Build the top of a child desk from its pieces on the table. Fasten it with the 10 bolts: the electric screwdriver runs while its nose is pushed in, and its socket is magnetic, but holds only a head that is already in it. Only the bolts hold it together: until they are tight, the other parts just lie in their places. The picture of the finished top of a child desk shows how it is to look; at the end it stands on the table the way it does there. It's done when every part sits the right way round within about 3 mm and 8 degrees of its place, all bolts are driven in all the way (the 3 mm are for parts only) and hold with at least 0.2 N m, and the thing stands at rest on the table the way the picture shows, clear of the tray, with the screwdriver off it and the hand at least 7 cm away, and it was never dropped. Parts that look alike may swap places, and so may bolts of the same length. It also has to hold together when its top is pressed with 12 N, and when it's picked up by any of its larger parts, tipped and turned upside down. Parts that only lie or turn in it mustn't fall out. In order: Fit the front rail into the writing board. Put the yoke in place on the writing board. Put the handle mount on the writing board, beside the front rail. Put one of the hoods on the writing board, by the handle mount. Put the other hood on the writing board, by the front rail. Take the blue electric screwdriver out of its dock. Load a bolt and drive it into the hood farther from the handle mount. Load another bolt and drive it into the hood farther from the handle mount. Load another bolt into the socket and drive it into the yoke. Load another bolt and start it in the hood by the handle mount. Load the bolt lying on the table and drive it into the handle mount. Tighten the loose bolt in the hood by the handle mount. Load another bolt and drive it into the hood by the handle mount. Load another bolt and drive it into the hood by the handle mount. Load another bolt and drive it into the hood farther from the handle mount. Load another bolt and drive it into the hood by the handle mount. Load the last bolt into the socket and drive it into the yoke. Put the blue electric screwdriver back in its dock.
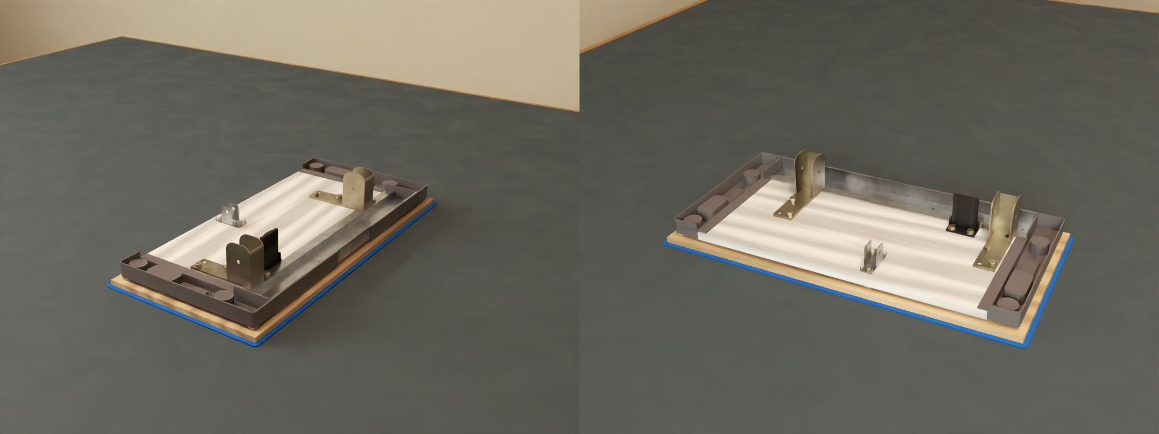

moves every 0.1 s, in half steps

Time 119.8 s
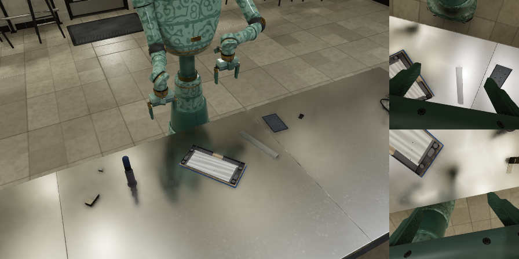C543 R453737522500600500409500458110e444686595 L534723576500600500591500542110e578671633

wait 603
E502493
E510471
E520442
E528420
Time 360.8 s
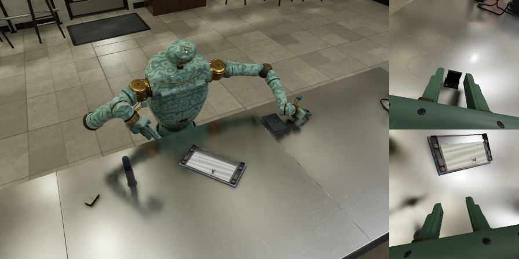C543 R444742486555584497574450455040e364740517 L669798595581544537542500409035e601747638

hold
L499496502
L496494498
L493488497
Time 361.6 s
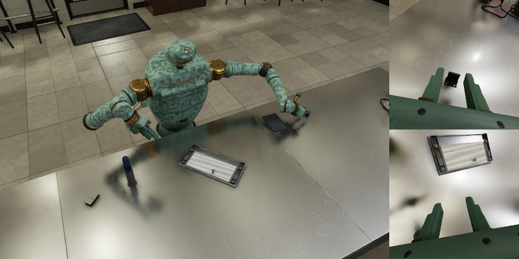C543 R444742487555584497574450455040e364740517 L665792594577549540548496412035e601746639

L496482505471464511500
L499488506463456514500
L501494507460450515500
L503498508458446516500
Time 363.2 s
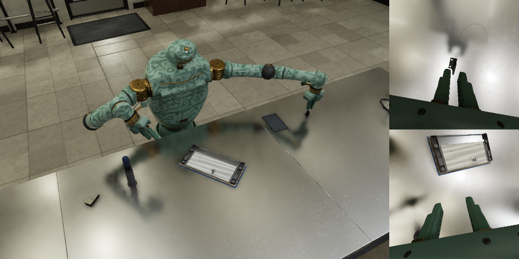C543 R444742486555584497574450455040e364740517 L668790595500600500591500541014e603741626

hold
L500500500500500500500
hold
L499498502
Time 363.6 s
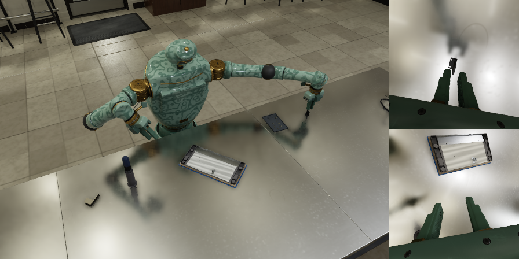C543 R444742486555584497574450455040e364740517 L668790594500600499591500542014e603741626

hold
hold
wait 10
L500506500
L499514502
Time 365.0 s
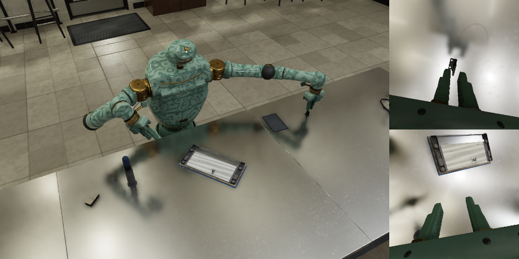C543 R444742487555584497574450455040e364740517 L668791595500600499591500542014e603742626

L499522502500502500500
L499528502
L499528502
L499518502
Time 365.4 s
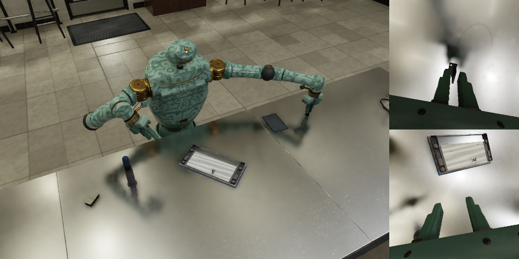C543 R444742486555584497574450455040e364740517 L668797595500600500591500541014e603744627

L497508501
L498502499
hold
hold
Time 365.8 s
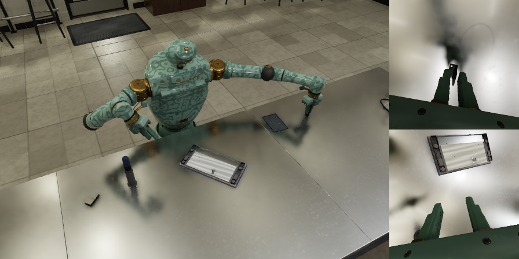C543 R444742486555584497574450455040e364740517 L667798595500600500591500541014e602744627

L499498502500500500486
hold
hold
hold
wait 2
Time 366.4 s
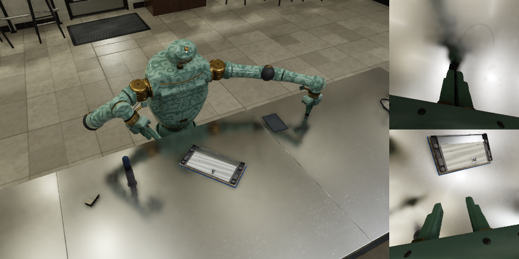C543 R444742486555584497574450455040e364740517 L667798595500600500591500541003e602744627

hold
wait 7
L500494500
L497488497500498500500
L491484487500494500500
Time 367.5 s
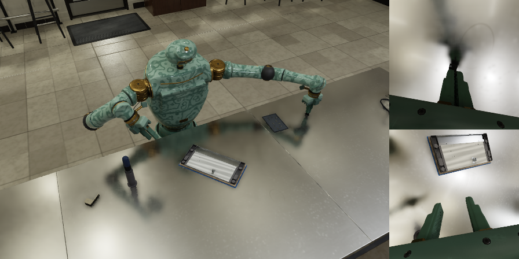C543 R444742486555584497574450455040e364740517 L667796594500600500591500542003e602744627

L484482473500490500500
L475480454500484500500
L467480437500480500500e500490485
L461482425500476500500
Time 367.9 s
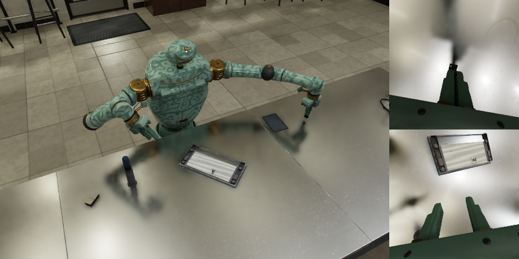C543 R444742486555584497574450455040e364740517 L662793585501600500585499552003e603743626

L460482418500472500500
L458484417499472502500
L456484418499472502500
L456484418500472500500
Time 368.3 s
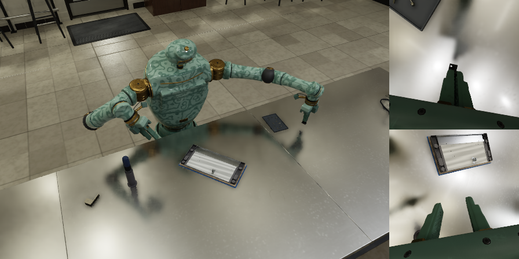C543 R444742487555584497574450455040e364740517 L652789564500600500571500571003e602742617

L456486418500472500500
L458486419500472500500
L459486422498472499500
L461486432498476499500
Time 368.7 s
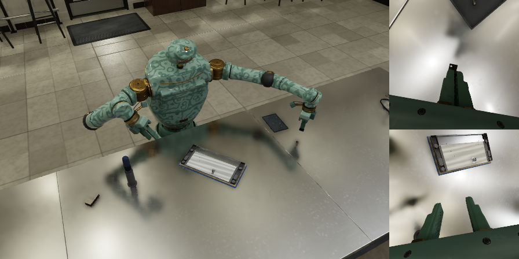C543 R444742486555584497574450455040e364740517 L643786547501600500554500584003e600741605

L468488446500482500500
L479494464500488500500
L488496479498492499500
L495496491
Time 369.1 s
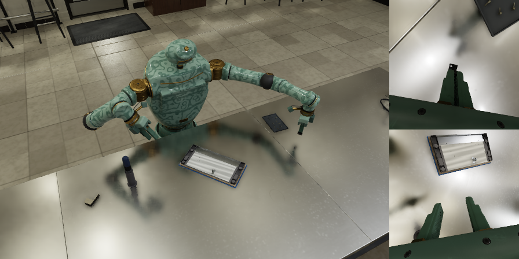C543 R444742486555584497574450455040e364740517 L639785540501600500547500588003e597740599

hold
hold
hold
hold
B500497500
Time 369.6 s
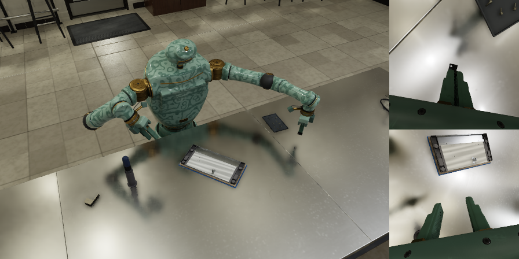C543 R444742486555584497574450455040e364740517 L639785539501600500547500588003e597740598

B500490500
L497498501 B500481500
B500473500
B500465500
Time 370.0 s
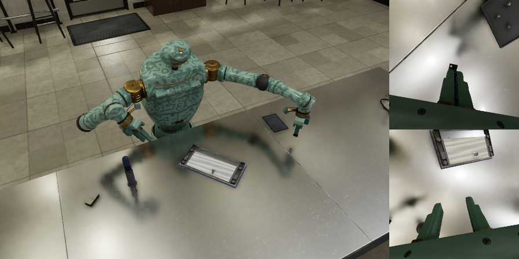C543 R436742483554584497574450455040e357740514 L630785536501600500547500588003e590740595

B500457500
B500451500
B500445501
B500441500
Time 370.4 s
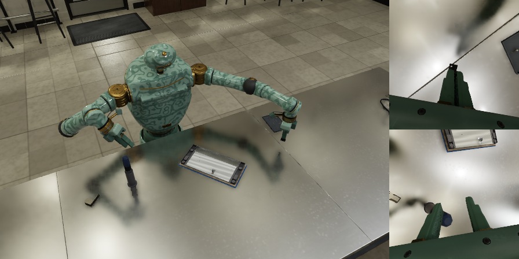C543 R415742473555584497574450455040e338740505 L610785526501600500547500588003e571740587

B500437500
B500434500
B500432500
B501431500
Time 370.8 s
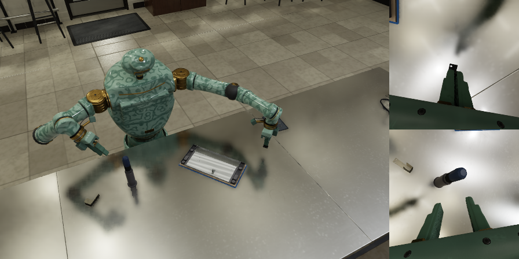C543 R389742461555584497574450455040e312740493 L583785514501600500547500588003e545740575

B501433500
B500434501
B500438501
B500441500
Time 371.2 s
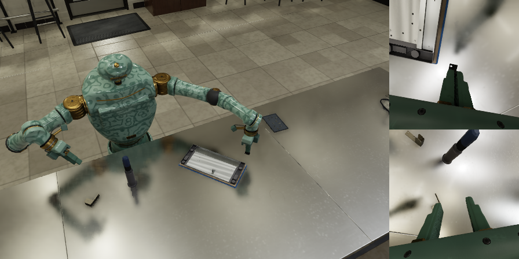C543 R363742449555584498574450455040e286740481 L558785503501600500547500588003e519740563

B500447500
B500453500
B500459500
B500467500
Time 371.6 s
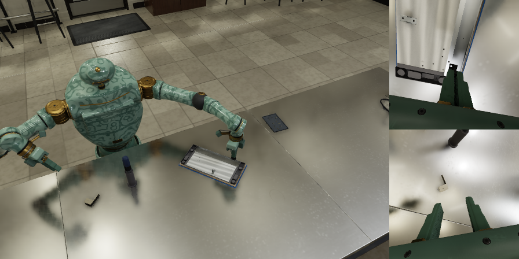C543 R345742441555584498574450455040e267740472 L540785494501600500547500588003e500740554

B500475500
B500483500
B500491500
hold
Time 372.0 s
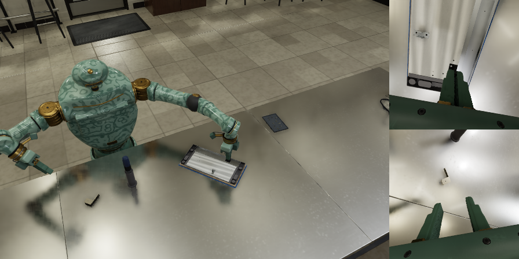C543 R339742438555584498574450455040e260740469 L534785492501600500547500588003e492740551

hold
hold
hold
hold
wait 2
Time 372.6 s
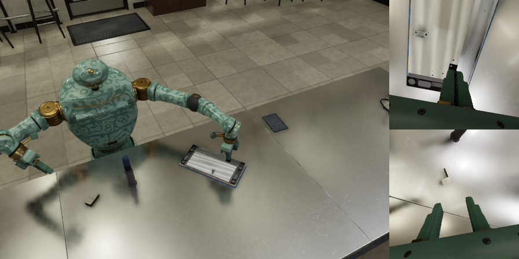C543 R340742438555584498574450455040e260740469 L534785492501600500547500588003e492740551

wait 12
L497498501
L496498500
L493498501
L493498501
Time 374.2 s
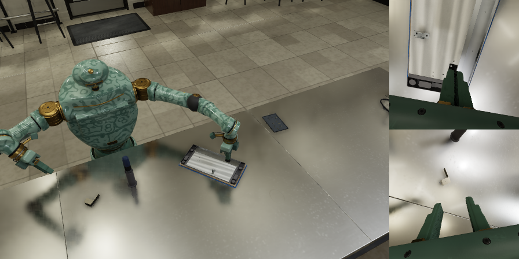C543 R340742438555584498574450455040e260740469 L533785492501600500547500588003e493740551

L494498499
L496500500
hold
L499498502
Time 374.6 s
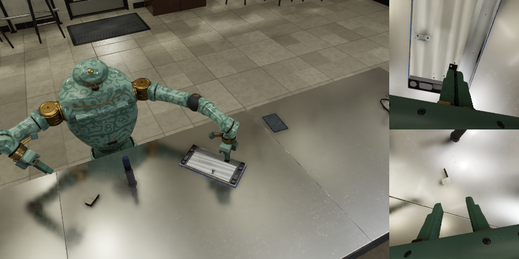C543 R340742438555584498574450455040e260740469 L532785492501600500547500589003e493740552

hold
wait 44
L500500500
L502506501
L505512502
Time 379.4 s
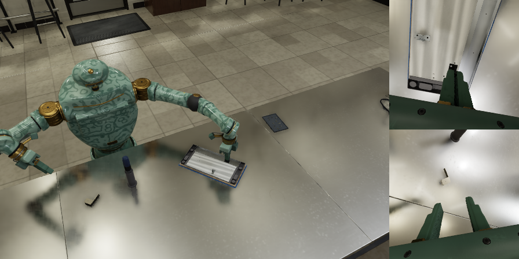C543 R340742438555584498574450455040e260740469 L533786492501600500547500588003e493740552

L508520506
L508526506
L506526505
L505520504
